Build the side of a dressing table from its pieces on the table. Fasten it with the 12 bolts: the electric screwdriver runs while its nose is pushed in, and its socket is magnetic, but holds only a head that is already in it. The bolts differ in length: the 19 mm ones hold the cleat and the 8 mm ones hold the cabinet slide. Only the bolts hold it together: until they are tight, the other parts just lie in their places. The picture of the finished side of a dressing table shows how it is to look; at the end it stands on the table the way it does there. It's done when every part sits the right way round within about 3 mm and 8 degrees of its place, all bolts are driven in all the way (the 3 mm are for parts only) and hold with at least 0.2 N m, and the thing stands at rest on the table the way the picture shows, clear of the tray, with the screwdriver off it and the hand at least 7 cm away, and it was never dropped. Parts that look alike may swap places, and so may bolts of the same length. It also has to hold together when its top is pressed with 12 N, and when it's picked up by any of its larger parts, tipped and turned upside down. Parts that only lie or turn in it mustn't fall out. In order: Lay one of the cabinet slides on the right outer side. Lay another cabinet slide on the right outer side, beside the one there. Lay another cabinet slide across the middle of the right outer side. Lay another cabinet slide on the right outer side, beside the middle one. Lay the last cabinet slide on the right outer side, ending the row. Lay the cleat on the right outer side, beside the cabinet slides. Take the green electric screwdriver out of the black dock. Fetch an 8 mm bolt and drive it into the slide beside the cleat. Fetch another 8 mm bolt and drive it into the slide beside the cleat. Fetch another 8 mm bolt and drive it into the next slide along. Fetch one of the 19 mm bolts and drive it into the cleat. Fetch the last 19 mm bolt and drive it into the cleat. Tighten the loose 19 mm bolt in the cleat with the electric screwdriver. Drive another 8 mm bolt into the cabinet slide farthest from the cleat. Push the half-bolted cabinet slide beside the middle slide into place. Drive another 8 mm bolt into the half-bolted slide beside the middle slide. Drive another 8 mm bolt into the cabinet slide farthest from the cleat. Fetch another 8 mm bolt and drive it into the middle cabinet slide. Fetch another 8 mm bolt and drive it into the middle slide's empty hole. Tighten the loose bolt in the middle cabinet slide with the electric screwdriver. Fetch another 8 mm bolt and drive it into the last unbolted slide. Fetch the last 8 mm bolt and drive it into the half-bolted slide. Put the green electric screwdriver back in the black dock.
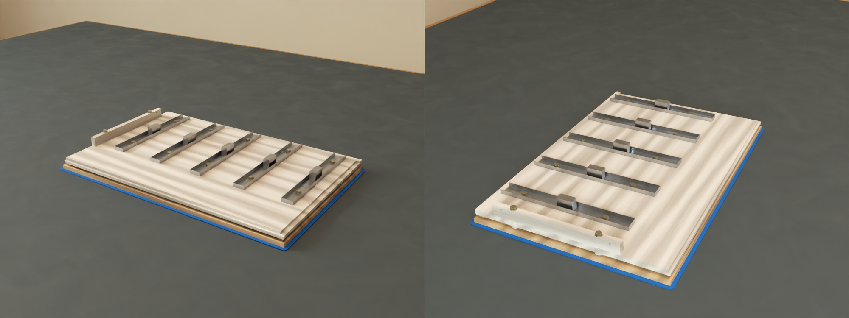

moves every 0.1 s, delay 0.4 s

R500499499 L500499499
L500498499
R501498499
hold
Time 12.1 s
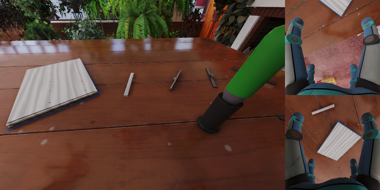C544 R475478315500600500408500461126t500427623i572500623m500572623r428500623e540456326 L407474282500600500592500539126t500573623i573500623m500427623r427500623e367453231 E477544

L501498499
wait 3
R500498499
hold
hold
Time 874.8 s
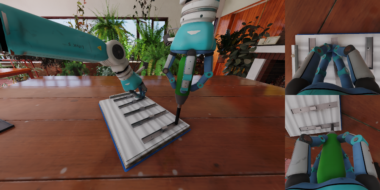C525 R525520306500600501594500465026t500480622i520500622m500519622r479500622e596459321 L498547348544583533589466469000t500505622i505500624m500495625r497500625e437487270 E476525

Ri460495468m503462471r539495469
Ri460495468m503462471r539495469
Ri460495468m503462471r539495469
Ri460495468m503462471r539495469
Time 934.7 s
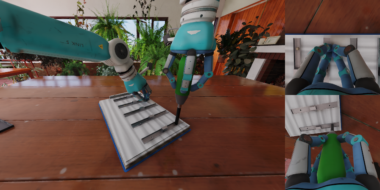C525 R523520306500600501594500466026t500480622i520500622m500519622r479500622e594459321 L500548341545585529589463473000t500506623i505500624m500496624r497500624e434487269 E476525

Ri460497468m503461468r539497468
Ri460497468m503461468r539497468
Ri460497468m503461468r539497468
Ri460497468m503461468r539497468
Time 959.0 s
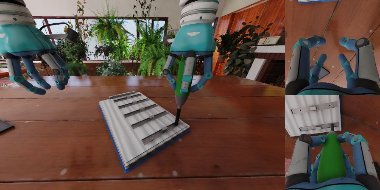C525 R523521306500600501594500466026t500480622i520500622m500519622r479500622e594460321 L436521307509599506596493471040t500527623i527500623m500473623r473500623e387457250 E476525

Ri460498468m503460467r539498467 L494497496
Ri460498468m503460467r539498467
Ri460498468m503460467r539498467 L501499500
Ri460498468m503460467r539498467
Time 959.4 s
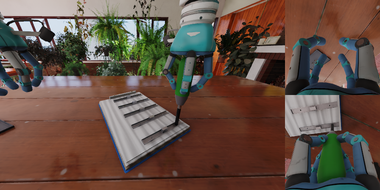C525 R523521306500600501594500466026t500480622i520500622m500519622r479500622e594460321 L424519301501600501595500470040t500527623i527500623m500473623r473500623e382454244 E476525

Ri460498468m503460467r539498467
Ri460498468m503460467r539498468 Lt500502501i503500501m500498501r497500501
Ri460498468m503460467r539498468 Lt500512503i514500503m500488503r484500504
Ri460498468m503460467r539498468 Lt500526504i537500502m500472504r458500500
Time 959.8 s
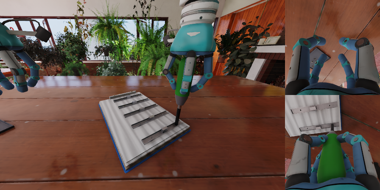C525 R523521306500600501594500466026t500480622i520500622m500519622r479500622e594460321 L424519300500600500596500471040t500527623i527500623m500473623r473500623e381454243 E476525

Ri460498468m503460467r539498468 Lt500538500i557500491m500461500r441500488
Ri460498468m503460467r539498468 Lt500534497i550500486m500466497r449500482
Ri460498468m503460467r539498468 Li534500484r469500484
Ri460498468m503460467r539498468 Lr486500490
Ri460498468m503460467r539498468 Lt500502499i509500493r493500495
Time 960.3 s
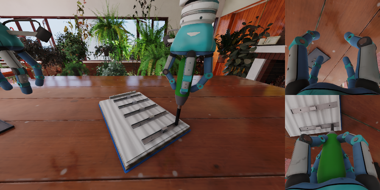C525 R523521306500600501594500466026t500480622i520500622m500519622r479500622e594460321 L424519300500600500596500471077t500545627i550500627m500455627r447500627e381454243 E476525

Ri460498468m503460467r539498468 Lr498500498
Ri460498468m503460467r539498468 Lr499500499
Ri460498468m503460467r539498468
Ri460498468m503460467r539498468
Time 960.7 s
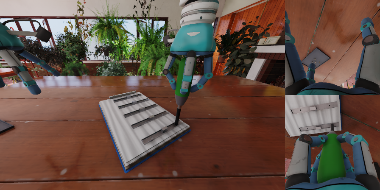C525 R523521306500600501594500466026t500480622i520500622m500519622r479500622e594460321 L424519300500600500596500471126t500573624i593500611m500429624r406500610e381454243 E476525

Ri460498468m503460467r539498468
Ri460498468m503460467r539498468
Ri460498468m503460467r539498468
R500498500i460498468m503460467r539498468 L498499499t500495500m500504500
R500495500i460498468m503460467r539498468 L489502500500497501500t500488500m500511500
R500491499i460498467m503460467r539498467 L477506500500493500500t500488500m500511500
R500486499t501531478i460498467m503460467r539498467 L465510499500489500500t500490499m500510499
R500481499i460498467m503460467r539498467 L456514499500486500500t500493499m500509499
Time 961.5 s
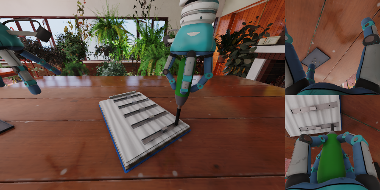C525 R523521306500600501594500466026t500480622i520500622m500519622r479500622e594460321 L424519300500600500596500471126t500572623i596500609m500428624r404500608e381454243 E476525

R500473500i460498467m503460467r539498467 L452516500500484500500t500495500m500510500
R497466500i460498467m503460467r539498467 L452518501500484500500t500495500m500511500
R486462500i460498467m503460467r539498467 L452518501501484500500t500494500m500512499
R474464500i460498467m503460467r539498467 L452518500501485501500t500493500m500511496
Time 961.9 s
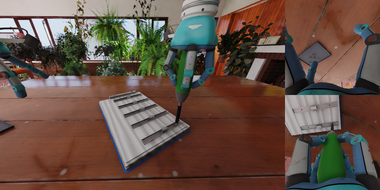C525 R523517306500600500594500466026t500480622i520500622m500519622r479500622e594458320 L412523300500600500599500483103t500558623i596500608m500442624r404500608e377456239 E476525

R463469499i460498467m503460467r539498467 L456518501500485501500t500492500m500512492
R457473499i460498467m503460467r539498467 L463519501500487500500t500492500m500514489
R454474499i460498467m503460467r539498467e453486505 L477522500500492500500t500493498m500512492e499511501
R453474499501500501500i460498467m503460467r539498467 L490525499t500492494m500511495
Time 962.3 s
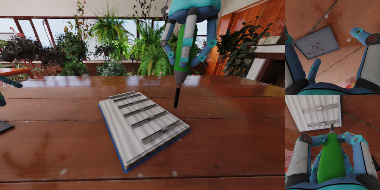C525 R519504306500600501594500466026t500480622i520500622m500519622r479500622e592452320 L390532301500600500600500508083t500551623i596500608m500455623r404500608e372461233 E476525

R455475499i460498467m503460467r539498467 L498521499t500490491m500510498
R455475499i460498467m503460467r539498467 L500516499t500488490m500513499
R454475499i460498467m503460467r539498467 Lt500490494m500512500
R455476500i460498467m503460467r539498467 L500501499t500492497m500505500
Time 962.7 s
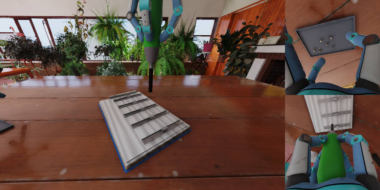C525 R500492306500600501594500466026t500480622i520500622m500519622r479500622e573446323 L377542301500600500597500523057t500541622i596500608m500471612r404500608e371466232 E476525

R460478500i460498467m503460467r539498467 Lt500494499m500505500
R467482500i460498467m503460467r539498467 Lt500495500m500504500
R476487500i460498467m503460467r539498467 Lt500495500
R484490499i460498467m503460467r539498467 Lt500489500
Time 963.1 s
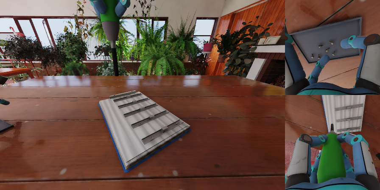C525 R479482306500600501594500466026t500480622i520500622m500519622r479500622e552441321 L376548301500600500597500523031t500528612i596500608m500484611r404500608e371470233 E476525

R493494499i460498467m503460467r539498467 Lt500496498i499500501m500505497r500500501
Ri460498467m503460467r539498467 Lt500491494i497500503m500515489r502500502
R501497499i460498467m503460467r539498467 Lt500487489i495500504m500521481r505500504
Rt501531478i460498467m503460467r539498467 Li495500504m500517484r505500504
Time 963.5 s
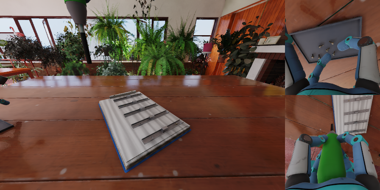C525 R466476306500600501594500466026t500480622i520500622m500519622r479500622e537438315 L376548301500600500597500523020t500521611i596500608m500488611r404500608e371470233 E476525

Rt501531478i460498467m503460467r539498467 Lt500505505i499500501m500488508r500500501
Ri460498467m503460467r539498467 Lt500502505i505500496r496500497
Ri460498467m503460467r539498467 Lt500502505
Ri460498467m503460467r539498467
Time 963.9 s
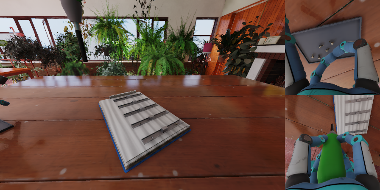C525 R465475306500600501594501466026t500480622i520500622m500519622r479500622e535438314 L376548301500600500597500523000t500510605i593500612m500500603r407500611e371470233 E476525

Ri460498467m503460467r539498467 Li501500499
Ri460498467m503460467r539498467
Ri460498467m503460467r539498467
Ri460498467m503460467r539498467
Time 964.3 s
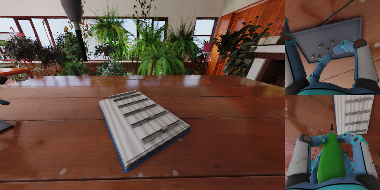C525 R465475306499600501594501466026t500480622i520500622m500519622r479500622e535438314 L376548301500600500597500523010t500512610i596500609m500489610r404500609e371470233 E476525

Ri460498467m503460467r539498467
Ri460498467m503460467r539498467
Ri460498467m503460467r539498467
Ri460498467m503460467r539498467
Ri460498467m503460467r539498467
Ri460498467m503460467r539498467
Ri460498467m503460467r539498467
Ri460498467m503460467r539498467
Ri460498467m503460467r539498467
Ri460498467m503460467r539498467
Ri460498467m503460467r539498467
Ri460498467m503460467r539498467
Ri460498467m503460467r539498467
Ri460498467m503460467r539498467
Ri460498467m503460467r539498467
Ri460498467m503460467r539498467
Ri460498467m503460467r539498467
Ri460498467m503460467r539498467
Ri460498467m503460467r539498467
Ri460498467m503460467r539498467
Ri460498467m503460467r539498467
Ri460498467m503460467r539498467
Ri460498467m503460467r539498467
Ri460498467m503460467r539498467
Ri460498467m503460467r539498467
Ri460498467m503460467r539498467
Rt501531479i460498467m503460467r539498468
Rt501531479i460498467m503460467r539498468
Rt501531478i460498467m503460467r539498467
Rt501531478i460498467m503460467r539498467
Rt501531478i460498467m503460467r539498467
Ri460498467m503460467r539498467
Rt501531479i460498467m503460467r539498468
Rt501531479i460498467m503460467r539498468
Rt501531478i460498467m503460467r539498467
Rt501531478i460498467m503460467r539498467
Rt501531478i460498467m503460467r539498467
Ri460498467m503460467r539498468
Rt501531479i460498467m503460467r539498468
Rt501531479i460498467m503460467r539498468 L500499499
Rt501531478i460498467m503460467r539498467 L500505501
Rt501531478i460498467m503460467r539498467 L500510503
Rt501531478i460498467m503460467r539498467 L500512503
Ri460498467m503460467r539498468 L500511501501499500500
Rt501531479i460498467m503460467r539498468 L500509500
